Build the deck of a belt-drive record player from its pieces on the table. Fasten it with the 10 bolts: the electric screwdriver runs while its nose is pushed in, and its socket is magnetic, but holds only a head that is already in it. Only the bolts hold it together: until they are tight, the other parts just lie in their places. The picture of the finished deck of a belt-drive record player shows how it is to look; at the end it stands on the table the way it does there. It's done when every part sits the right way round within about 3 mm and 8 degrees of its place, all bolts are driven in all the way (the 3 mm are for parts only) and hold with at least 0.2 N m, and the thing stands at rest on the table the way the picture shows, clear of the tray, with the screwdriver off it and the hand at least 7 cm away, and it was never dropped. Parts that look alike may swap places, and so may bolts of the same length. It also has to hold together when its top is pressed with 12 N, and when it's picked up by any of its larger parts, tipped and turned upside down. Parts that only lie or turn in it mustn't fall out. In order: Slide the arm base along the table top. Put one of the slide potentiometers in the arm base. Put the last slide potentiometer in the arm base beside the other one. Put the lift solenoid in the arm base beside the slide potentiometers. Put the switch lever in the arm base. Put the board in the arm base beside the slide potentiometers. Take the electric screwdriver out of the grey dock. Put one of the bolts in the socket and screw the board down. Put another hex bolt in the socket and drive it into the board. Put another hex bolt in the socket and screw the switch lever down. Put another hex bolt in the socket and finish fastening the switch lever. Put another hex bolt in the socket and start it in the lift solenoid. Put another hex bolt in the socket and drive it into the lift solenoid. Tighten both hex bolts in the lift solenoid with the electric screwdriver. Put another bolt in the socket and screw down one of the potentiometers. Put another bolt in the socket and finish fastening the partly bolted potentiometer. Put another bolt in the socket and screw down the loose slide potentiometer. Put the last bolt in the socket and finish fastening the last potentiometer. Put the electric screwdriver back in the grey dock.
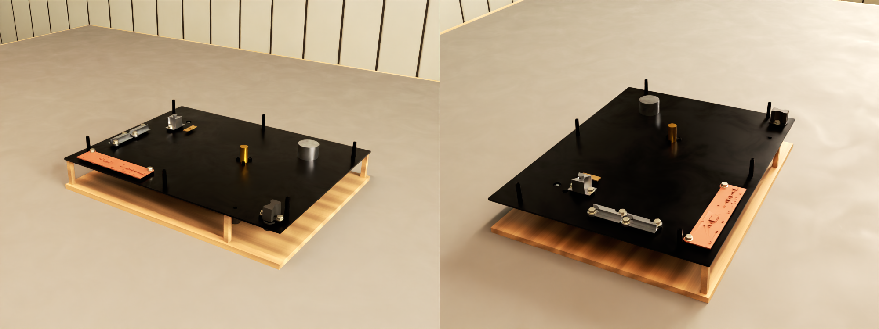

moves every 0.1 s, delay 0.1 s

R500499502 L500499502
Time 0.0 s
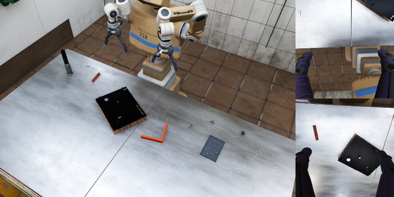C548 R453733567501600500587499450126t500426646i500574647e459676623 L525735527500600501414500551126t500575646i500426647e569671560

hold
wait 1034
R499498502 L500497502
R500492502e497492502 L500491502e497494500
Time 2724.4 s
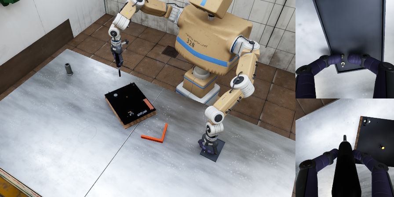C548 R455764566500600497558498419022t500482646i500520646e484685612 L584814431500600500574500433009t500513630i500487631e619719468

L504499500
L504499500
L504499500
L504499500
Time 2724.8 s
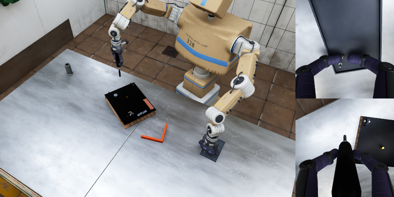C548 R455764566500600497558498419022t500482646i500520646e484685612 L585814430500600500574500433009t500513630i500487630e619719468

L503499499
L503499499
hold
hold
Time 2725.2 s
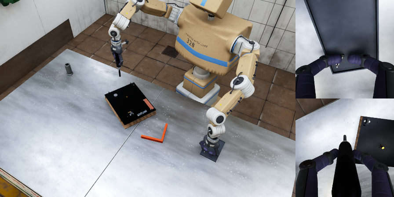C548 R455764566500600497558498419022t500482646i500520646e484685612 L586814429500600500574500433009t500513630i500487630e619720468

L502498502
hold
Le495514503
hold
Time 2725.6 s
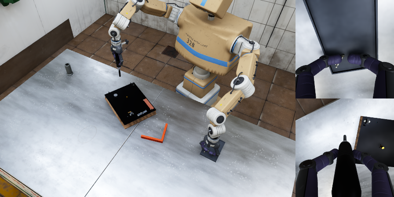C548 R455764566500600497558498419022t500482646i500520646e484685612 L586814429500600500574500433009t500513630i500487630e619722468

hold
hold
hold
L501495503
L501490503t500502500i500498500
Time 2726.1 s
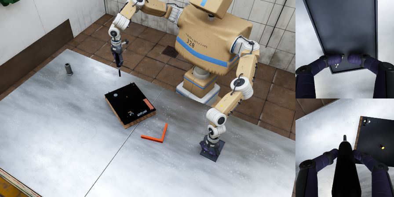C548 R455764566500600497558498419022t500482646i500520646e484685612 L586814429500600500574500433009t500513630i500487630e619722468

L499485502
L498483502t500503500i500497500
L497484503
L496487503
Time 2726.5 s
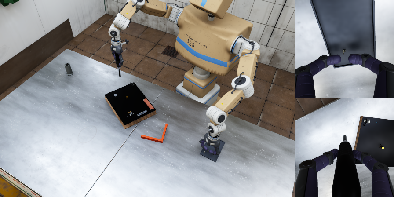C548 R455764566500600497558498419022t500482646i500520646e484685612 L585809429500600500574500433014t500516630i500485630e619719468

L498492503
hold
hold
hold
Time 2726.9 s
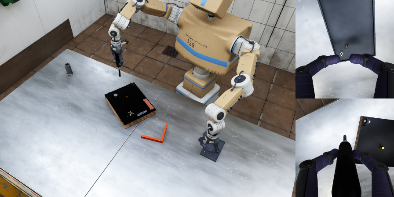C548 R455764566500600497558498419022t500482646i500520646e484685612 L584806429500600500574500433015t500516630i500484630e618718468

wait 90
Lt500499500i500501500
L502499502499506500500
L503498502499514500500
L504498503500517500500i500501500
L504498503500516500500
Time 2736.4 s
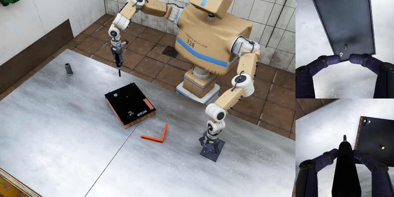C548 R455764566500600497558498419022t500482646i500520646e484685612 L584806429500600499565500424014t500515630i500485630e620717468

L503498502500512500500
hold
hold
L502498503
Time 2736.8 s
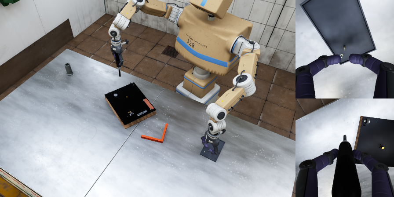C548 R455764566500600497558498419022t500482646i500520646e484685612 L585806429500600500554500416013t500515630i500485630e620716467

hold
hold
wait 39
L501500502t500499499i500501499
L502505502t500497498i500504498
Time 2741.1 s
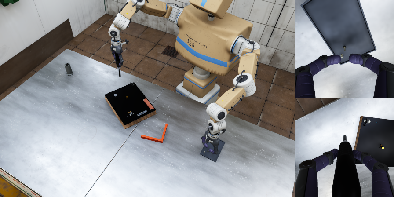C548 R455764566500600497558498419022t500482646i500520646e484685612 L585806429500600500554500416013t500515630i500485630e620716467

L502510502t500496498i500506497
L502513502t500496498i500507497
L501513502t500497499
L501510502t500502502i500496503
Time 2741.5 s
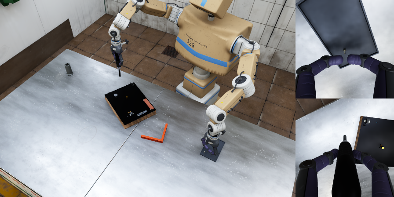C548 R455764566500600497558498419022t500482646i500520646e484685612 L585811429500600500554500416002t500511628i500492627e619720468

L501506502
L501502501
hold
hold
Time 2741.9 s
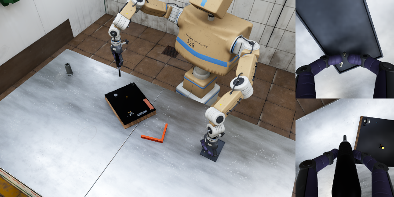C548 R455764566500600497558498419022t500482646i500520646e484685612 L585814429500600500554500416009t500513630i500487630e618722468

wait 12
L501499502
L501500503
L501500503
L501500502
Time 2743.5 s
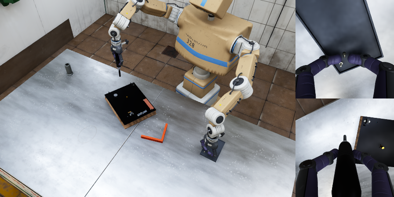C548 R455764566500600497558498419022t500482646i500520646e484685612 L585814429500600500554500416009t500513630i500487630e618722468

L501500502
L501501502
L501498502
hold
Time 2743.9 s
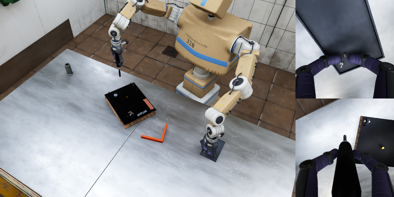C548 R455764566500600497558498419022t500482646i500520646e484685612 L585815429500600500554500416009t500513630i500487630e618722468

hold
hold
hold
hold
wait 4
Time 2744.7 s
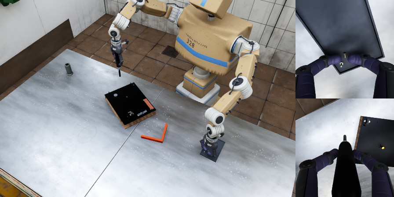C548 R455764566500600497558498419022t500482646i500520646e484685612 L584815429500600500554500416010t500513630i500487630e618722468

Lt500494500i500505500
hold
Li500505500
Lt500496500i500505500
L502499503t500501500i500501500
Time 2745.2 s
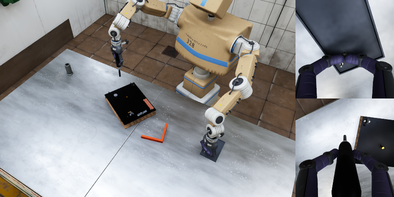C548 R455764566500600497558498419022t500482646i500520646e484685612 L584815429500600500554500416000t500507630i500492631e618722468

Lt500499499i500503498
Li500503498
hold
hold
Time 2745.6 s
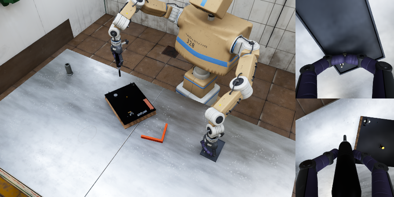C548 R455764566500600497558498419022t500482646i500520646e484685612 L585815429500600500554500416000t500507630i500493630e618722468

hold
L502500502
hold
L502499502
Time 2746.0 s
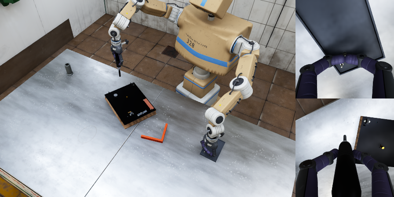C548 R455764566500600497558498419022t500482646i500520646e484685612 L585815429500600500554500416000t500507630i500493630e618722468

hold
hold
hold
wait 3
Le494511503
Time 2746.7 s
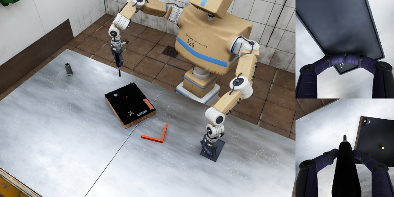C548 R455764566500600497558498419022t500482646i500520646e484685612 L585815429500600500554500416000t500507630i500493630e618722468

hold
L502499502
hold
L501495502t500497498i500505498
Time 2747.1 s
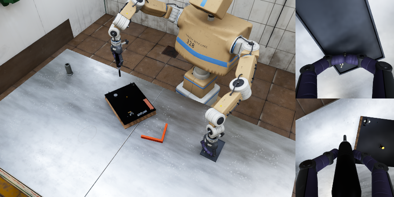C548 R455764566500600497558498419022t500482646i500520646e484685612 L585815429500600500554500416000t500507630i500493630e618724469

L502486502t500495497i500507496
L502479502
L502479503i500507496
L501484504
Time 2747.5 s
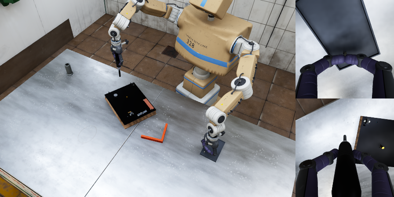C548 R455764566500600497558498419022t500482646i500520646e484685612 L585809429500600499554500416000t500507630i500494630e620720467

L501491503
hold
hold
hold
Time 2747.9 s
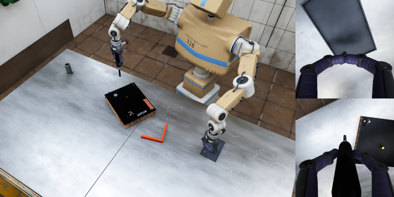C548 R455764566500600497558498419022t500482646i500520646e484685612 L585806429500600500554500416000t500507630i500494630e620719467

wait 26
Li500508495
hold
hold
hold
hold
hold
hold
hold
hold
hold
hold
hold
hold
hold
hold
hold
Ri500459474 L501498502500499500500
L499497505500492500500
L496495510500483500500
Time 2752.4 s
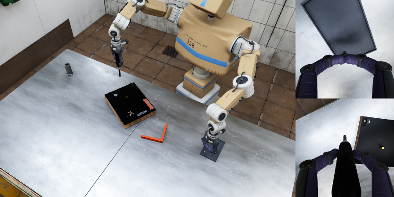C548 R455764566500600497558498419022t500481646i500520646e484685612 L584806430500600500558500418000t500507630i500494630e620719467

L493493514500472500500e500495500
Re500501495 L491491517500463500500e500491500
L490490520500459500500e498492501
L487489521500458501500e495491502
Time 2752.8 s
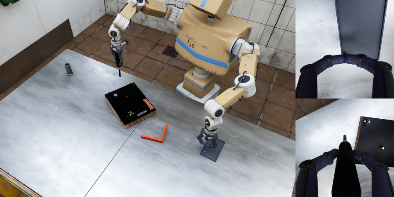C548 R455763566500600497558498419022t500481646i500520646e485685612 L580803436500600499590500456000t500507630i500494630e621715467

Ri500459475 L489493521501459500500e493493503
L488491519502461501500e492492503
L488493520503465501500
L487491519503469501500e492495503
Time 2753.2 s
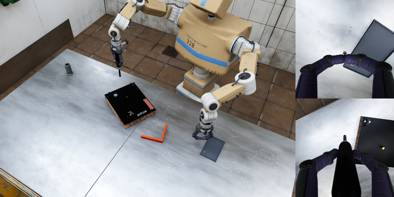C548 R455764566500600497558498419022t500481646i500520646e484685612 L575800444499600501600501510000t500507630i500494630e620712467

Re501503495 L488494520505473501500
L487494518506476502500
L487494518506481503500
L490499520507485503500
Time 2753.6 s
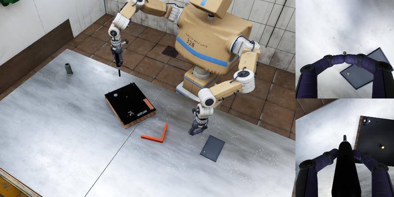C548 R455764566500600497558498419022t500481646i500520646e484685612 L570798451496600507591500541000t500507630i500494630e619711468

L489497520507488504500
L487498521508491505500
R505497499500498500500 L488498519508493505500
R509497497500497500500 L489498519508494506500
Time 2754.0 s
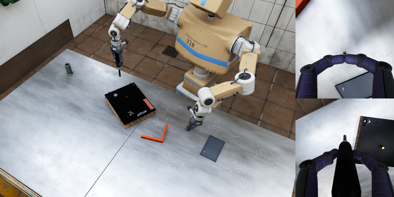C548 R455764566500600497559498419022t500481646i500520646e484685612 L564798461488598518582499557000t500507630i500494630e620714468

R511496496500497500500e505495495 L489497519508495506500
R511496496500496500500 L489497519508495506500
R511496495500495500500 L489497519507494506500t500496498
R513496495500495500500 L489498519507494507500
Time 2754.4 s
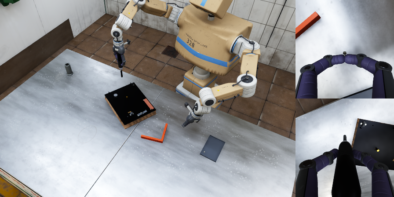C548 R459763564500600498564498423022t500481646i500520646e486683611 L558797469479594527577499563000t500507630i500494630e623718466

R515496493500495500500 L489497519507495507500
R516496492499494500500 L489497519507495507500
R517497492499493500500 L489498520507494507500
R517496493500494500500 L489499520507494507500
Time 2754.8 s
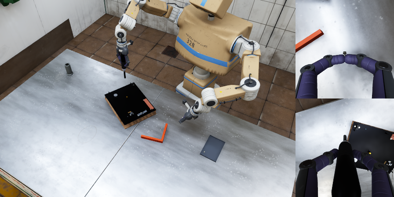C548 R465762560500600497570498429022t500481646i500520646e487682611 L553797477467588534572500569000t500507630i500494630e628722465

R517495494500494500500 L489499521507494508500
R516495494500494500500 L490499519507495508500
R516495494500494499500e507496492 L490500520507495508500
R516496494500494499500 L490500519506494507500
